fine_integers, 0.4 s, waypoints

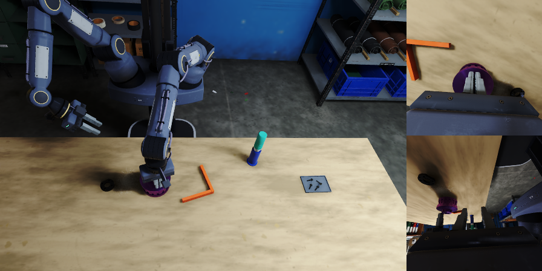R 431 -213 155, 0 70 -71, -100 0 0, 32. L 643 28 85, 0 0 -100, 30 -95 0, 4. Base. Camera 1146 89 987, -63 10 -77, 6 99 8
43075,-21344,15520,-17652,17645,7254,3200,64315,2815,8524,31023,4846,25,356,0,0,0

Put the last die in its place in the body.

43070,-21348,15493,-17657,17643,7256,3200,63543,2679,8449,31025,4838,15,1,0,0,0
